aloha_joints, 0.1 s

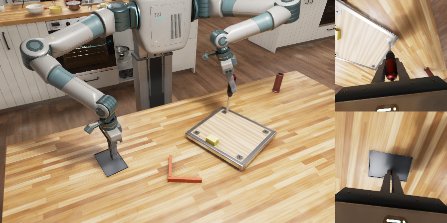R joints 81 67 -109 108 -103 65 126, 503 -434 15, -1 -1 -100, -99 -15 1, 6. L joints 99 31 -109 134 -102 95 -17, 466 191 178, 18 31 -93, -87 50 0, 32. Torso joints 712. Camera 1320 -555 820, -74 34 -58, 42 91 0
[1.725, 0.541, -1.907, 2.331, -1.772, 1.651, -0.303, 0.25, 1.406, 1.163, -1.900, 1.878, -1.797, 1.143, 2.194, 0.05, 0.712]

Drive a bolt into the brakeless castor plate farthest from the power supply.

[1.723, 0.541, -1.909, 2.331, -1.776, 1.650, -0.303, 0.18, 1.407, 1.186, -1.897, 1.871, -1.789, 1.142, 2.162, 0.03, 0.712]
